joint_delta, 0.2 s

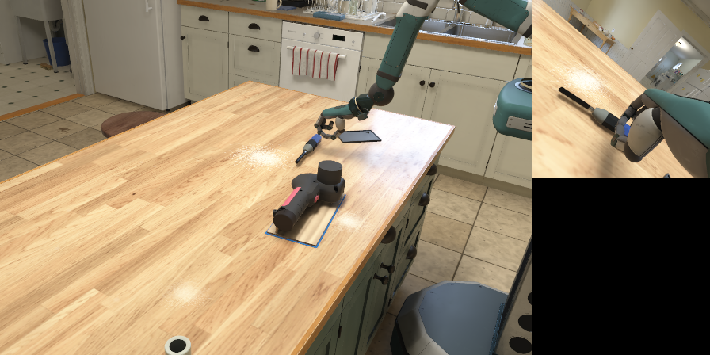R joints -7 58 110 -38 7, 628 89 55, 21 10 -97, 98 3 22, 0, tips 18 39 107, 19 51 107, 7 45 63. Torso joints 698. Base. Camera 78 1395 653, 45 -76 -47, -85 -52 4

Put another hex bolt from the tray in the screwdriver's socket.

R451518491448522500t501505498i501496497m500500500 B500500500
